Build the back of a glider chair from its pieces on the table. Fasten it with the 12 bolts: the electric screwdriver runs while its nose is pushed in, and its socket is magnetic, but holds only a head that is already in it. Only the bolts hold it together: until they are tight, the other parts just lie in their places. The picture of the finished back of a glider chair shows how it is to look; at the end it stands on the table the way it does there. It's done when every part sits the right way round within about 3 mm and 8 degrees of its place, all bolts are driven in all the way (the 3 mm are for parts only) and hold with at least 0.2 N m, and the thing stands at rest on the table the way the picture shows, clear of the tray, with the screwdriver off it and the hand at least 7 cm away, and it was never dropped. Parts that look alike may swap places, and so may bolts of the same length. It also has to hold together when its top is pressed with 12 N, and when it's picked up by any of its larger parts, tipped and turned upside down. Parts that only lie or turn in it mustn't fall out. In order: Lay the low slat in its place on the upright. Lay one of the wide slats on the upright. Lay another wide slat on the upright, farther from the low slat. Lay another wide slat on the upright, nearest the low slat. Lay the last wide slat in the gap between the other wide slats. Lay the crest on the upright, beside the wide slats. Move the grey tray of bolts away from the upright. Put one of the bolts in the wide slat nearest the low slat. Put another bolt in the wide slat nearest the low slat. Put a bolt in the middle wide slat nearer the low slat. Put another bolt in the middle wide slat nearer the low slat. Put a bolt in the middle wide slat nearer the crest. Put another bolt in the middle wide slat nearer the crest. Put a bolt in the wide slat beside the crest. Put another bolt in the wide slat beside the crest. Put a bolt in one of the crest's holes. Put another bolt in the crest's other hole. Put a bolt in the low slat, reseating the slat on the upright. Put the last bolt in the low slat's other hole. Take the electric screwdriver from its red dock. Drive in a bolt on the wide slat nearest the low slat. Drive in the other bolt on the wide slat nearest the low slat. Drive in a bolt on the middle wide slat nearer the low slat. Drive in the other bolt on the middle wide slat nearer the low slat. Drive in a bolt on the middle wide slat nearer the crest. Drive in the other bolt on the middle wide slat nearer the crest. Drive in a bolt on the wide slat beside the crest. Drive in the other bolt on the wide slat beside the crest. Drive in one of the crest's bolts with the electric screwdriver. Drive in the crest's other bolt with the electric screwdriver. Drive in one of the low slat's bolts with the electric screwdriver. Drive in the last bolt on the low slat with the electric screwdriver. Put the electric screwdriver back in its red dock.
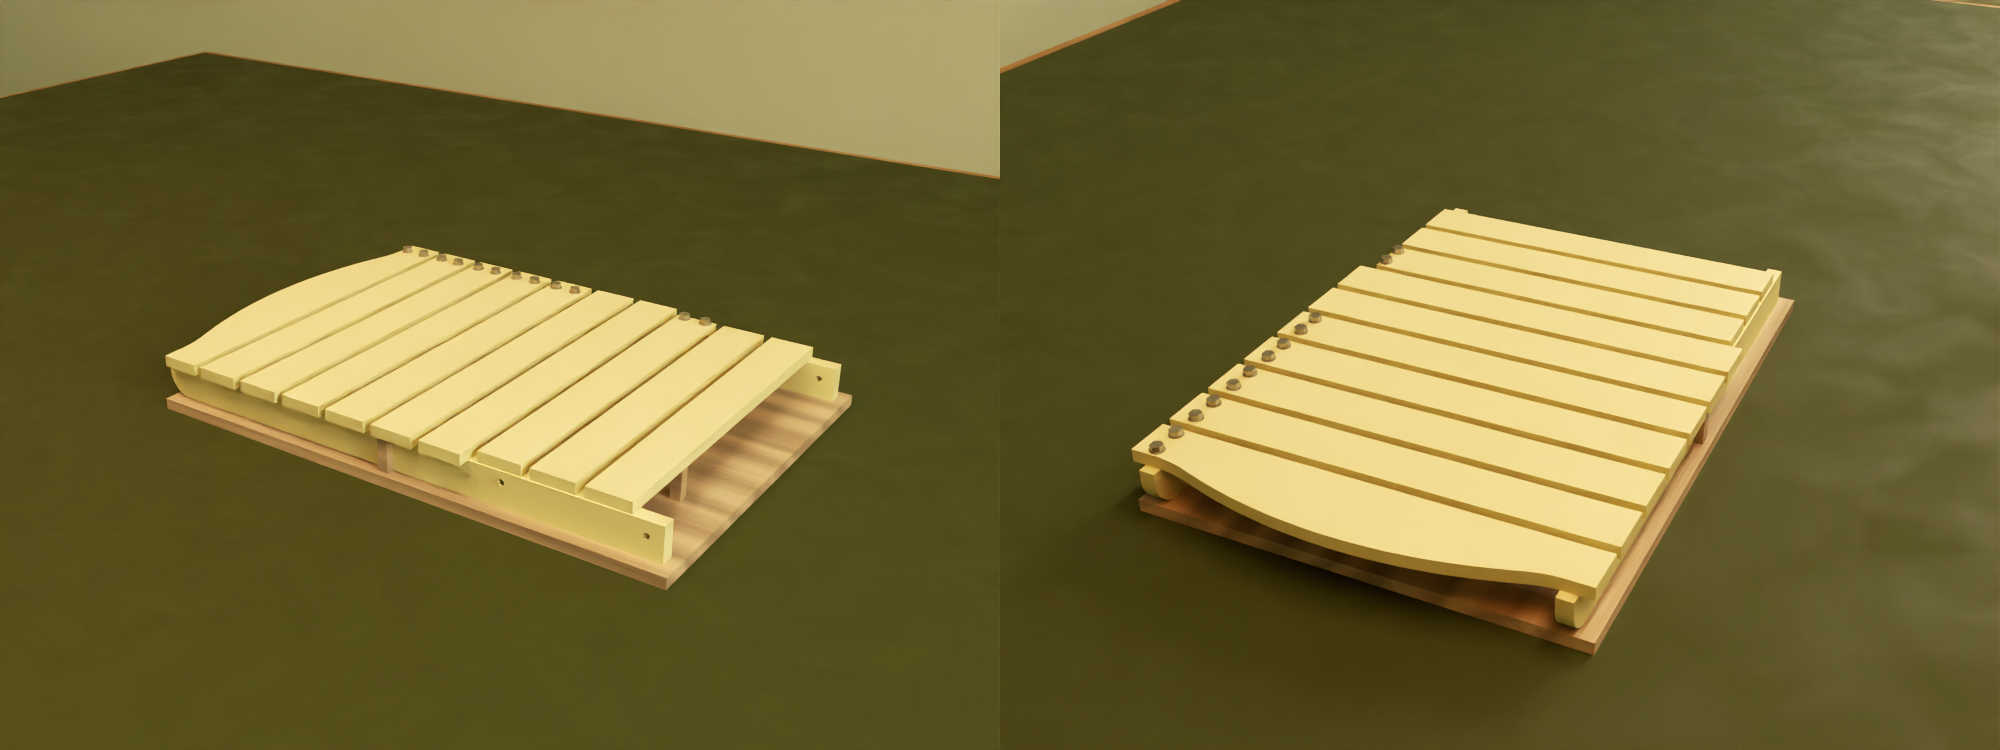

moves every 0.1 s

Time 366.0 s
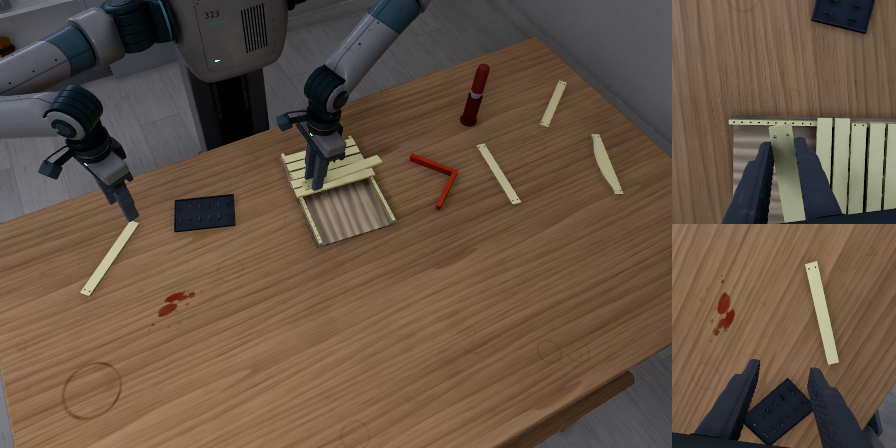C555 R398731416501600501426500568052e321689442 L494750450491599496452499588024e551645510

L498522507502514492500
L499517505501508495500
L500512504
L500506503500501499500
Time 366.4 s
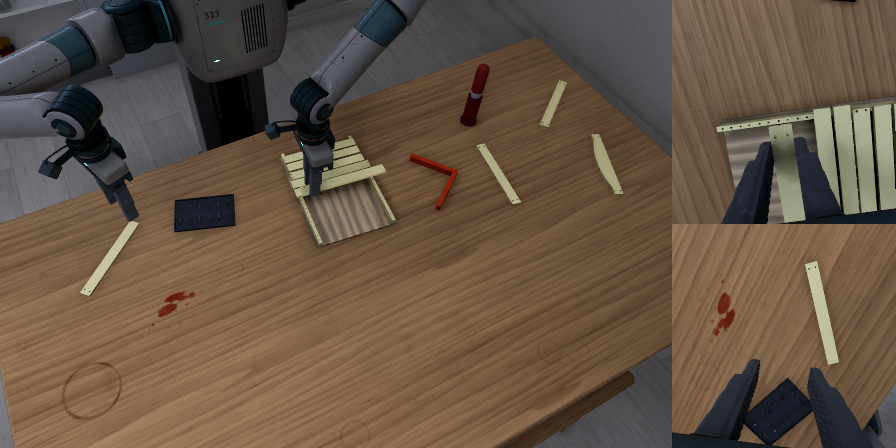C555 R398731416501600501426500568052e321689442 L493757451498600499463500593024e547647505

hold
hold
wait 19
L501500501e498500498
L501503501
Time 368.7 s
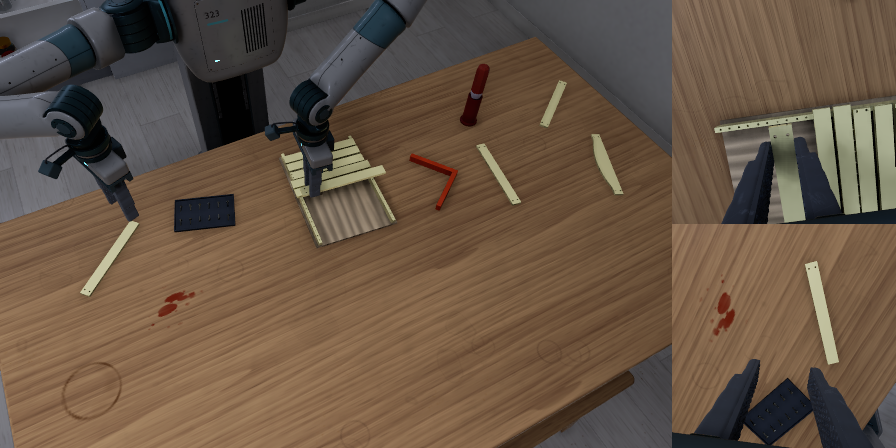C555 R398731417501600501426500568052e321689442 L493757452498600499464501593024e546648505

L501508501
L501515501
L501520501500501499500
L500524501
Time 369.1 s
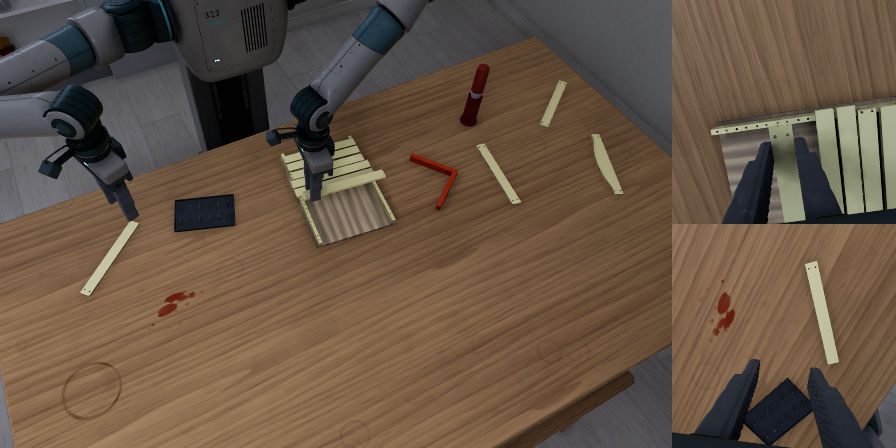C555 R398731417501600501426500568052e321689442 L493762452499600499464500593024e546650503

L499525501
L500523502500500499500
L500519501
L500514501e495509493
